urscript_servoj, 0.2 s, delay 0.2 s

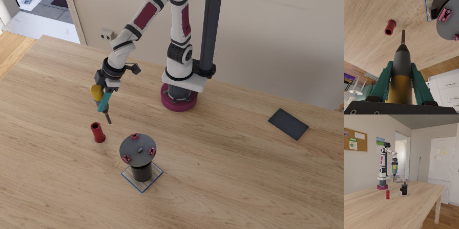R joints 14 -3 110 -37 60 26, 353 -160 320, 29 -36 -89, 73 68 -4, 37. Camera 844 283 1118, -54 -20 -82, -34 94 -1
servoj([0.2517, -0.0488, 1.9245, -0.6431, 1.0546, 0.4469])
rq_move(136)

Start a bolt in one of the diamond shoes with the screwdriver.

servoj([0.1536, -0.1327, 1.8812, -0.4732, 1.0796, -0.0117])
rq_move(168)
